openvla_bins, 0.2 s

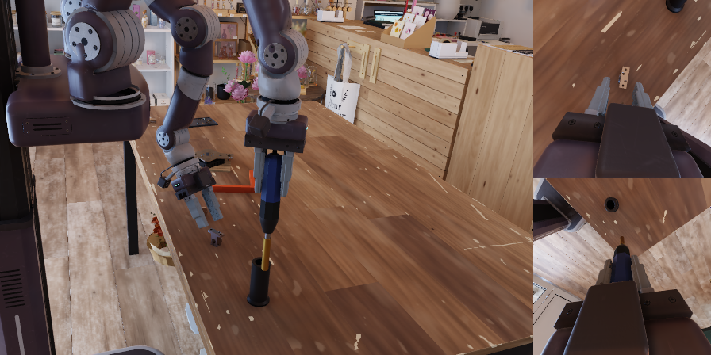R 9 13 851, -7 91 41, 99 13 -11, 33. L -141 103 1240, 40 91 2, -60 29 -75, 43. Base. Camera 1426, 7 -91 -40

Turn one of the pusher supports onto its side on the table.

128 128 128 128 128 128 61 129 132 128 128 128 128 80 128 128 128
